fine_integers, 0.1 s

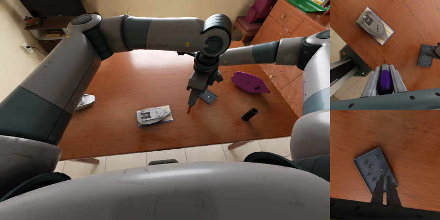R 617 -311 36, 0 0 -100, -10 100 0, 8. L 404 -154 264, 0 0 -100, 84 -55 0, 29. Base. Camera 124 -9 679, 50 -5 -86, -9 -100 0
61673,-31111,3601,1497,-31355,-30,817,40361,-15416,26445,-27602,-14977,-17,2900,0,0,0

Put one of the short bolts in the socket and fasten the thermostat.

61675,-31191,2965,1521,-31350,-40,909,40334,-15428,26536,-27609,-14979,-14,1900,0,11,3
